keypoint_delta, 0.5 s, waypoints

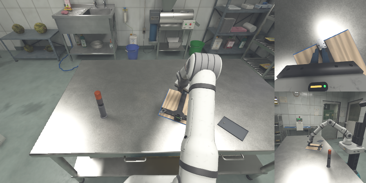R 349 695 729, 28 92 28, 71 0 -71, 11. Base. Head 0 43. Camera 731, 0 69 73, 100 0 0

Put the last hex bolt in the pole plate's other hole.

R506470494497502498509497494 B500500500
